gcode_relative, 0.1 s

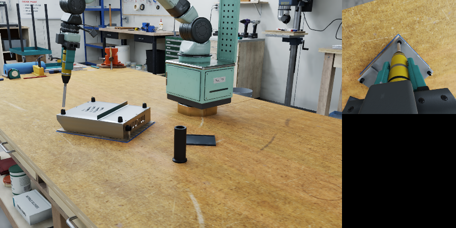R 592 -102 1021, 14 -8 -99, -7 -99 7, 36. Camera 1094 1133 1217, -61 -74 -29, -78 63 1

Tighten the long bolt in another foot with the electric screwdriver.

G91 G1 X-1.2 Y-0.2 Z-2.0 A0.0 B0.0 C0.0 S26.3
